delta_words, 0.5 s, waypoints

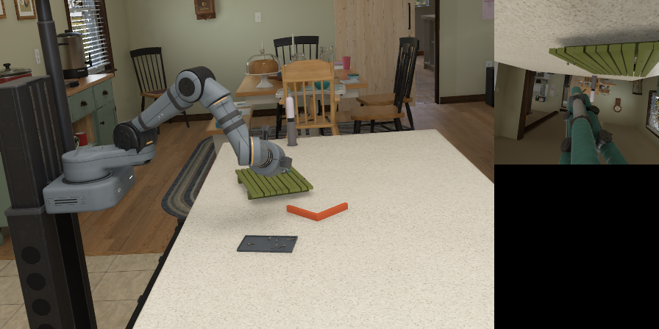R 81 514 1768, 37 42 83, -70 71 -5, 5. Base. Camera 631, -2 27 96, 100 8 0

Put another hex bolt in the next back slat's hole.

R right 30 down 18 away 64 ccw 10 tipright 34 close 5 B500500500
